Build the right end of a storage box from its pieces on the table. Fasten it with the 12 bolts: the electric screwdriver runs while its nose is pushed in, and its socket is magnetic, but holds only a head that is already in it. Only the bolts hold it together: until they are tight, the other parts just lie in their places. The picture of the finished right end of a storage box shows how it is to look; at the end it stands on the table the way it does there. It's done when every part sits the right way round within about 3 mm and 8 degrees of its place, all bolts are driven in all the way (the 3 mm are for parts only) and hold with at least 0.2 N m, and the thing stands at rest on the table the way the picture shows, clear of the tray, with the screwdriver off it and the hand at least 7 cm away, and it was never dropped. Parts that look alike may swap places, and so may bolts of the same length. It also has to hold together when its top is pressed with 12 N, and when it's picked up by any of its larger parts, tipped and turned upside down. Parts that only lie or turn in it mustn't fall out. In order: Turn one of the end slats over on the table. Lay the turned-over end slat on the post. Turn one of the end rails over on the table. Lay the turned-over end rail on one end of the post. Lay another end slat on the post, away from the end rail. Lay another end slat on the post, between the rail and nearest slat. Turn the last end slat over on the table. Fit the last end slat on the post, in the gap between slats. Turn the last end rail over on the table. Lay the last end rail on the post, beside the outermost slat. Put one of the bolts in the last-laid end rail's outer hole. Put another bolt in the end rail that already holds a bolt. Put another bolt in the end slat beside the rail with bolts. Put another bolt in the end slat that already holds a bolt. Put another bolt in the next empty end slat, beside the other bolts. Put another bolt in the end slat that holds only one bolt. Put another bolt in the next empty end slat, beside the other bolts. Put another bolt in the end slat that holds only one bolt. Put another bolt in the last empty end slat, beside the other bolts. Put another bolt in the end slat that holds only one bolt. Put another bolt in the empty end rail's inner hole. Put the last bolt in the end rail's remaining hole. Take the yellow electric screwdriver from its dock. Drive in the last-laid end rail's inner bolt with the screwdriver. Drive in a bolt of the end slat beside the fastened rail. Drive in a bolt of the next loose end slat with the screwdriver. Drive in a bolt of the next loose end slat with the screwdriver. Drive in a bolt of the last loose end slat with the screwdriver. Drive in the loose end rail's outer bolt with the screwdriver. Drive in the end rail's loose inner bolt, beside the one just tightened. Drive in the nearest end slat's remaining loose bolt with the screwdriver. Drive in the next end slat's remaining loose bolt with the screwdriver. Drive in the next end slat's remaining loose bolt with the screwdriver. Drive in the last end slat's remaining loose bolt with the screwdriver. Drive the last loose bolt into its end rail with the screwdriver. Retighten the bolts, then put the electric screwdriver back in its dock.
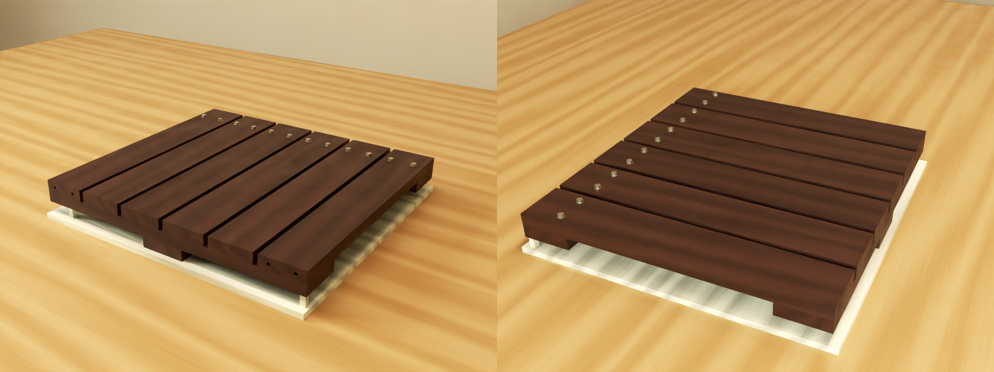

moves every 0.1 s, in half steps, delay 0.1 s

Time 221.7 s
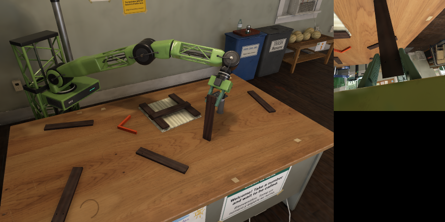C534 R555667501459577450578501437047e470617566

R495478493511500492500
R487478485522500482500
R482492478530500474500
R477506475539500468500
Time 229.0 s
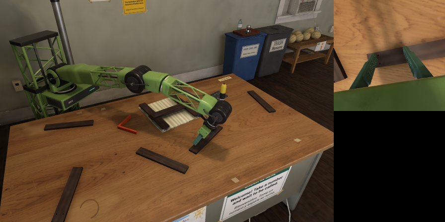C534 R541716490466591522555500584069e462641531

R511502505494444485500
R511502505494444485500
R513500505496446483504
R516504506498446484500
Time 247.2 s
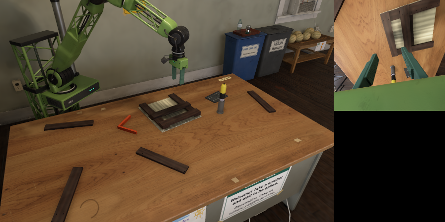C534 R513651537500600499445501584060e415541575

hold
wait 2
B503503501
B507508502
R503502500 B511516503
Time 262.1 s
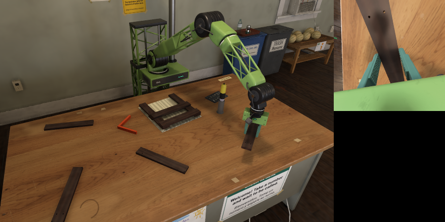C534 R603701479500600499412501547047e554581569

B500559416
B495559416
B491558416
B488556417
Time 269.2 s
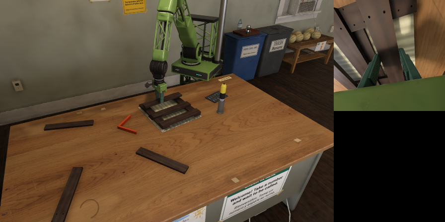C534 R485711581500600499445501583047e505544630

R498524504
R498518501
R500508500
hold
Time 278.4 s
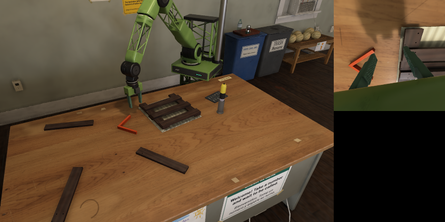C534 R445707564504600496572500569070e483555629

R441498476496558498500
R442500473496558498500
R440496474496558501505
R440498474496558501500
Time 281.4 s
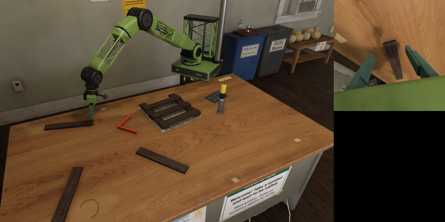C534 R384705539483598498519501402080e457585619

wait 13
R493504497499500498497
R477510495499500496500
R455520492501502492492
R438526488502502489500
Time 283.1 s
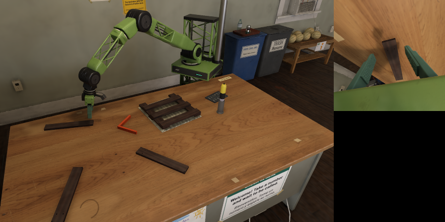C534 R381707538485599498519501402073e455588619

R424530485504500488494
R420532483502500486500
R422534484501500487496
R431536490500500490500
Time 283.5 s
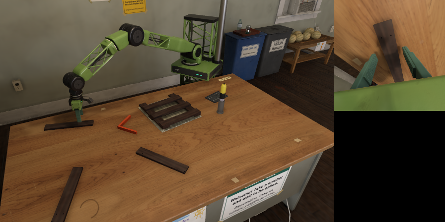C534 R364713534495600500518501402062e442608616

R448542493501500492500
R469540495
R488532496
R499514498
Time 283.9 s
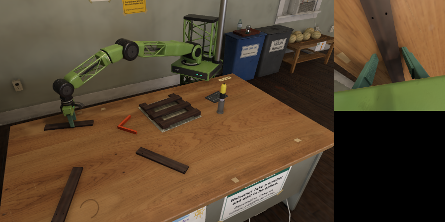C534 R355721533500600501518501402062e432631614

hold
hold
hold
hold
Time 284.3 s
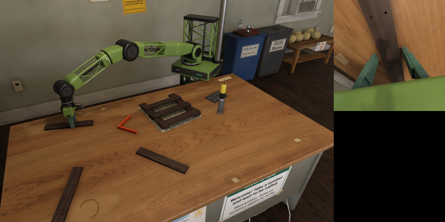C534 R355722533500600501518501402062e432632614

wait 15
R500500500500500500496
R500502497
hold
R500502497
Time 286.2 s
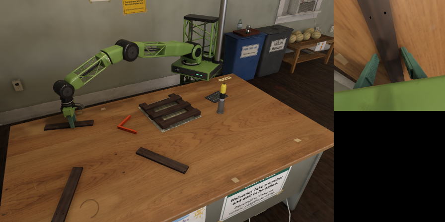C534 R355723533500600501518501402058e432632614

R500500500500500500460
R500500500500500500460
R500500500500500500460
R499500498500500500490
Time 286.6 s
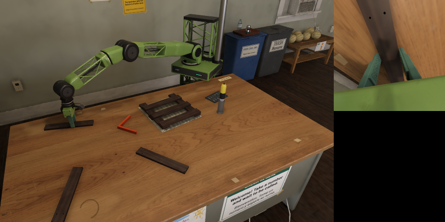C534 R355723533500600501518501402047e432633613

R500498500500500500490
R500484500500500500490
R500466500
R501446502
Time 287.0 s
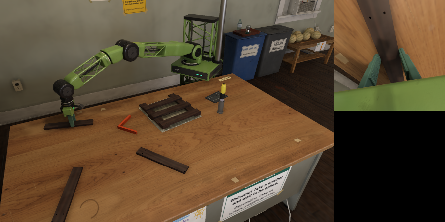C534 R355721532500600501518501402047e432632614

R501434502
R500430500
R500436500
R500450500
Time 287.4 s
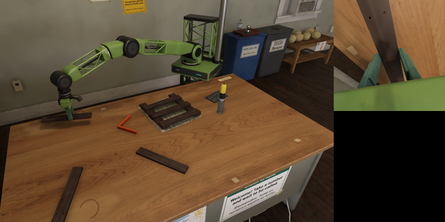C534 R355707532500600501518501402047e433627615

R500466500
R500484500
hold
hold
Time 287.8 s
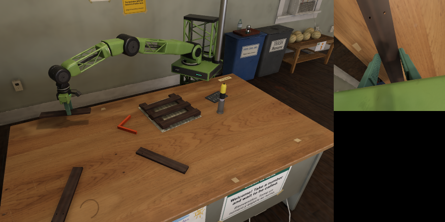C534 R355700533500600501518501402047e434624615

hold
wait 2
B502499502
B504497506
B506495510
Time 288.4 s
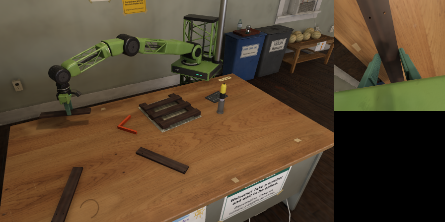C534 R355700531500600501519501402047e434624615

B509494513
B512493517
B514491521
B516488524
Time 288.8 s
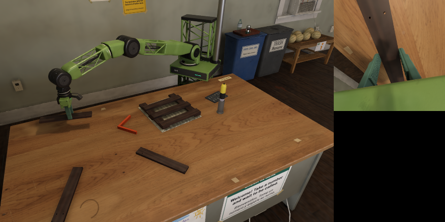C534 R361700520500600501523501403047e435624608

B519486527
B522484530
B524481534
B526478537
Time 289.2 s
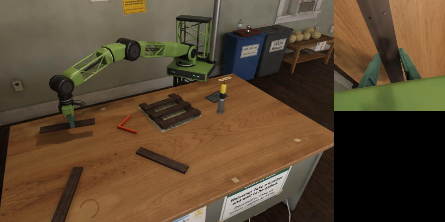C534 R371700500500600501532501405047e438624595

B528476540
B530473542
B531469545
B532465547
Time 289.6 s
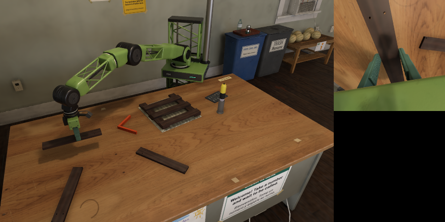C534 R387700473499600501543501410047e442624576

B533461550
B535458552
B535455554
B534451556
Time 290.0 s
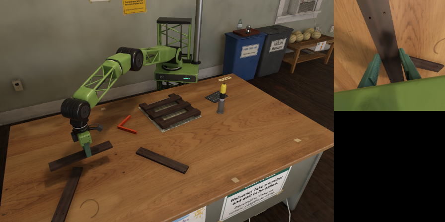C534 R409700444499600501557501418047e447624555

B533447557
B532443558
B531440559
B529437561
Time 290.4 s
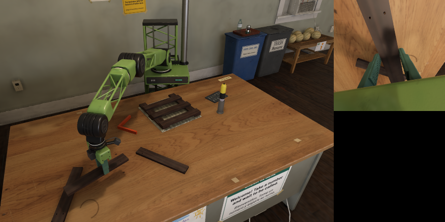C534 R434700419499600501570501429047e453624534

B526435561
B523433562
B520432562
B517430562
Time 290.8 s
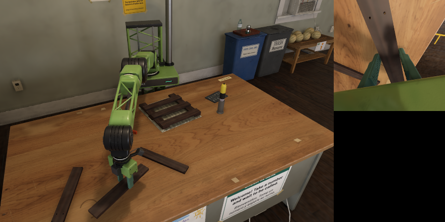C534 R462700402499600501582501443047e459624518

B514430561
B510430561
R500500500 B506431561
B504432560
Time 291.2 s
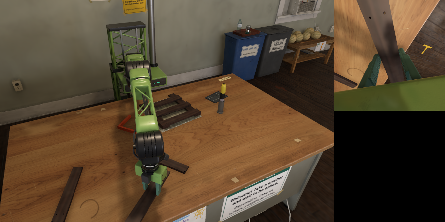C534 R489700395499600501592501460047e464624508

B501434559
B497436558
B494438556
B492441554
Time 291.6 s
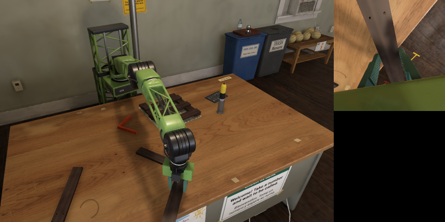C534 R514700398499600500597501477047e469624504

B490445553
B489449551
B488452548
B486456546
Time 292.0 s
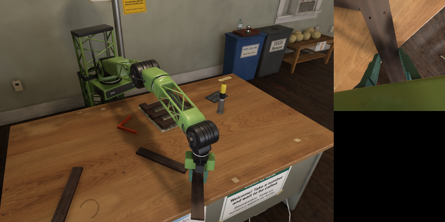C534 R534700409499600500600501493047e473624506

B486460544
B487464541
B486467537
B486471534
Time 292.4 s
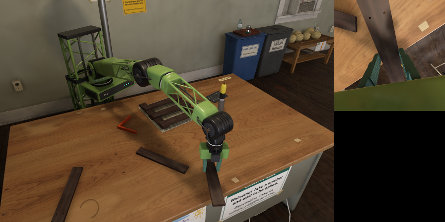C534 R549701424499600500600501506047e476624512

B487474532
B488477529
B489481525
B491484521
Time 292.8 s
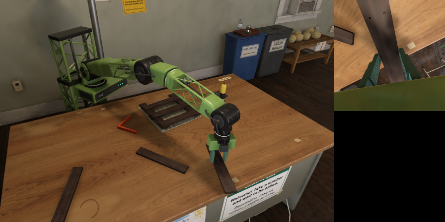C534 R558700437499600500599501515047e477624518

B493487518
B493490515
B495492511
B497495508
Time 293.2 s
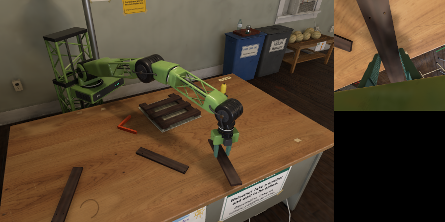C534 R563700446499600500598501521047e478624522

B498498504
hold
hold
hold
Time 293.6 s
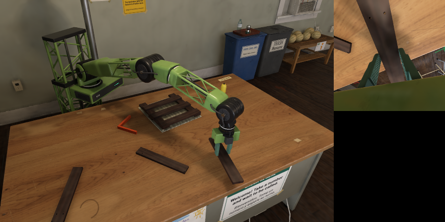C534 R564700447499600500598501522047e479624524

hold
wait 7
R492500516500492500500
R481500535500480500500
R470494555500470500500
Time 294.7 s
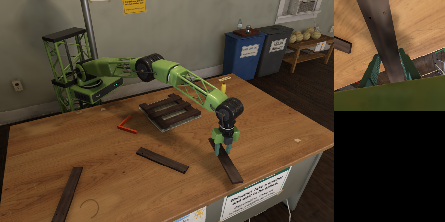C534 R563701448499600500597501524047e478621524

R461498567500464500500
R454500577500460500500
R450498585500456500500
R447498589501452502500
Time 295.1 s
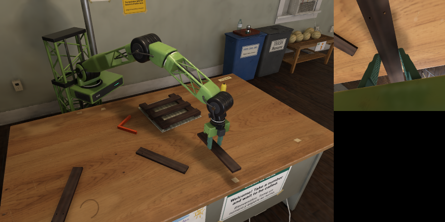C534 R555701462500600499587501549047e473598533

R447494591501450502500
R447492591501452502500
R447494591501452502500
R449496590501450502500
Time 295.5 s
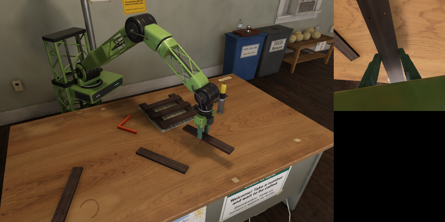C534 R543700482500600499563501577047e466577545

R450498589501450502500
R450498589501452502500
R448498586500452500500
R447496589500452500500
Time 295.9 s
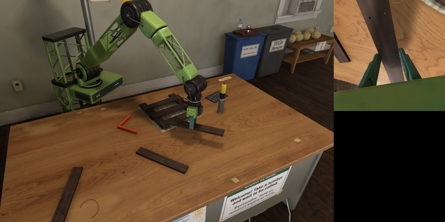C534 R532700502500600499530501595047e461563555

R449496590501452502500
R451498591501450502500
R450500589503450500500
R449500590501452502500
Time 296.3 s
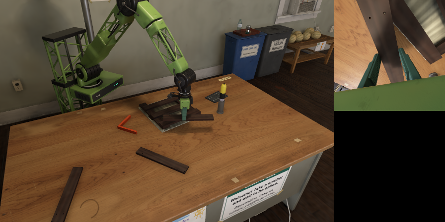C534 R521700522500600498492502600047e456552566

R447500589501452502500
R452506585501454502500
R458520572500460500500
R471534552500472500500
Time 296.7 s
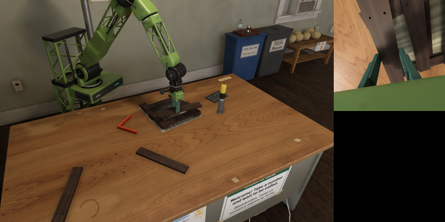C534 R510700541500600499457501590047e452544576

R486538525501486502500
R496532508
hold
R500502500
